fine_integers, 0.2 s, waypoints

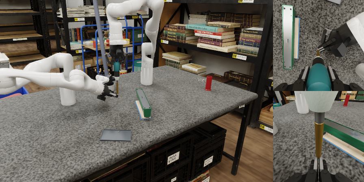R 327 -135 99, -22 82 -54, 96 26 0, 1. L 322 -113 273, 0 0 -100, -37 -93 0, 36. Camera 1412 -773 628, -75 55 -37, 59 81 1
32682,-13516,9927,-13559,-17773,-7497,140,32246,-11287,27267,30818,-5921,-21,3644

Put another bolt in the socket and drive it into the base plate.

32661,-13545,9959,-13553,-17774,-7489,0,32295,-11330,27328,30823,-5958,-8,2698
